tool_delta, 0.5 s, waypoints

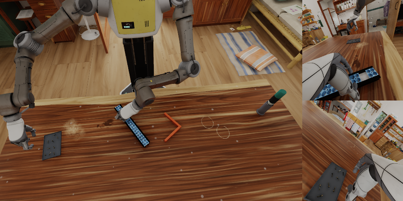R -626 772 282, 0 100 0, 19 0 -98, 24, tips 15 23 122, 17 79 123, 7 47 80, -11 44 71. L -183 823 458, -25 93 27, 77 2 64, 19, tips 16 -26 122, 17 -75 124, 7 -47 79, -11 -44 71. Base. Camera 869, -2 83 56, 100 2 0

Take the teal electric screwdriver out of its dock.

R501500500t500500500m500500499r500500499 L510512474501499499505t500504500i500497499m500500500r500500501 B500500500
